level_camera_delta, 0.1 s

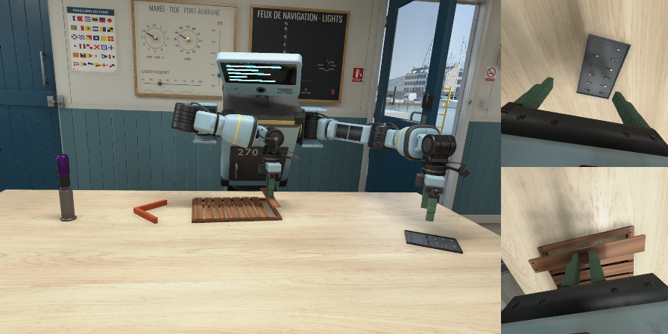R 87 368 1141, 1 100 0, 16 0 -99, 17. L 572 346 948, 1 100 0, -37 0 -93, 110. Base. Camera 1194, 1 23 97, 100 -4 0

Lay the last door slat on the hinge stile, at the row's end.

R500508500500500500483 L500500500 B500500500
